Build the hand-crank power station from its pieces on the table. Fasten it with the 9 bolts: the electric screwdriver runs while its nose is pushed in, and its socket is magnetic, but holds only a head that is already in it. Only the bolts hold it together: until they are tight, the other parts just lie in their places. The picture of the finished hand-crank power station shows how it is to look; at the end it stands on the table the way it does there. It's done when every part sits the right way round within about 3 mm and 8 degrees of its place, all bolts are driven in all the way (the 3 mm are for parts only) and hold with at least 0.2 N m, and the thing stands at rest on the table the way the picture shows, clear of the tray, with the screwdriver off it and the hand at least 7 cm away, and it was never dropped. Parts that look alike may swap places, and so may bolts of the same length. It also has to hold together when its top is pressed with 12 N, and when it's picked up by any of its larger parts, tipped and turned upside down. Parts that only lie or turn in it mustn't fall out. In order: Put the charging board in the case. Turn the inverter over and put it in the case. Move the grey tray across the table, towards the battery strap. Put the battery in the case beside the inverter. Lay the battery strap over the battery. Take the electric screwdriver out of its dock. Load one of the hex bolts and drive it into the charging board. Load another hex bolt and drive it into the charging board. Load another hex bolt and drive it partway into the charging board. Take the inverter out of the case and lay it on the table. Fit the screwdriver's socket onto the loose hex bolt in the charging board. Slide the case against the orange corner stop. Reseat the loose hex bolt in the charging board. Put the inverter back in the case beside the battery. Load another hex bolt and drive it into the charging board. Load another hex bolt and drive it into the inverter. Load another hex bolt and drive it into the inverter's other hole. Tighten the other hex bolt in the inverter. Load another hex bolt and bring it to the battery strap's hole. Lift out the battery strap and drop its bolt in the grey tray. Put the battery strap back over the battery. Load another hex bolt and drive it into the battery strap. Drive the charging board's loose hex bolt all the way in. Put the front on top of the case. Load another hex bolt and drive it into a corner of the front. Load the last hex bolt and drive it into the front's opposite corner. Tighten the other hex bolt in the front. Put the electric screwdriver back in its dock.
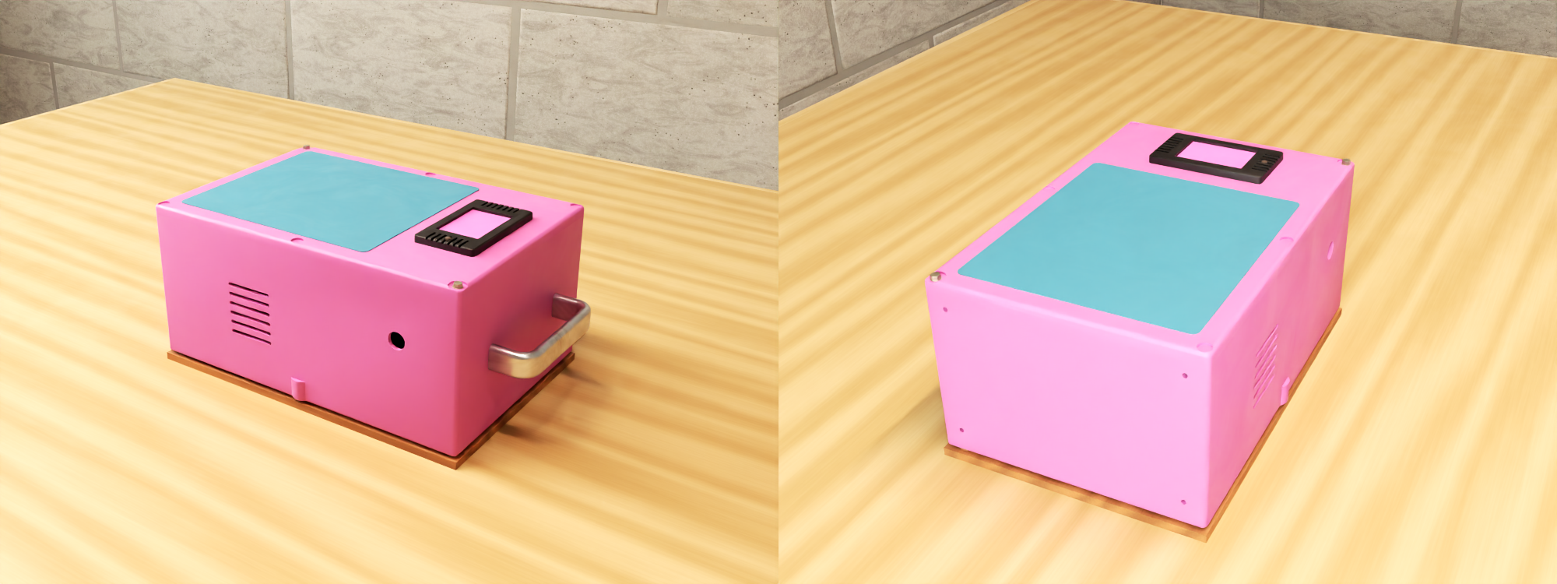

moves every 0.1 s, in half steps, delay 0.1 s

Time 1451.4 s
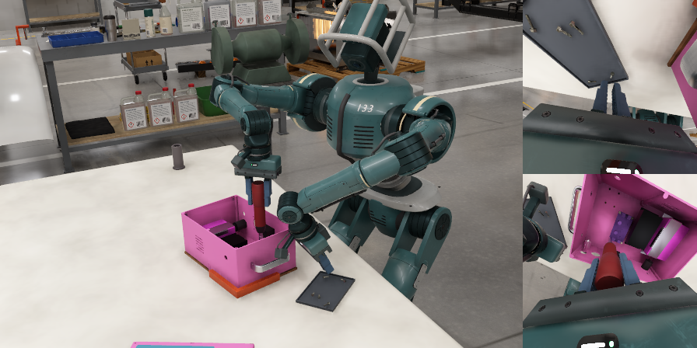C522 R490661601499600498406499533034e468604674 L532698580542589517462501592010e574613557

hold
R500508500
hold
hold
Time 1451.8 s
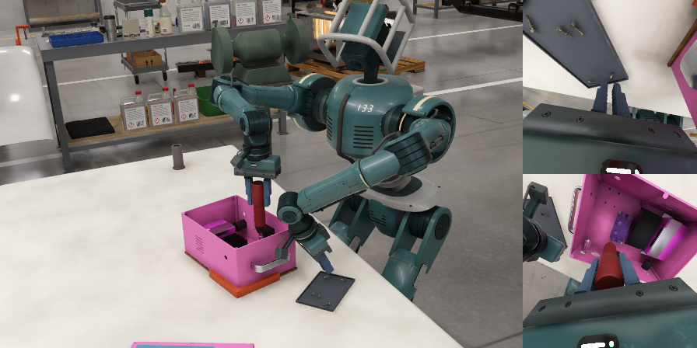C522 R490661601499600498406500533034e468605674 L532698580542589517462501592010e574613557

hold
hold
R500508500 L500502500
L500504500500502500500
